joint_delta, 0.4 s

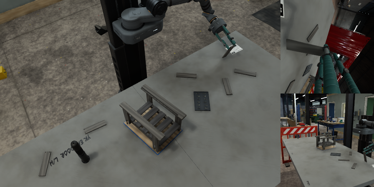R joints -62 -23 85 70 -108 88 -22, 446 534 152, 95 -8 -30, 22 85 48, 45. Torso joints 830. Base. Camera 1178 -549 1242, -54 26 -80, 52 85 -8

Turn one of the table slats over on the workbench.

R467527600400425584472496 B500500500
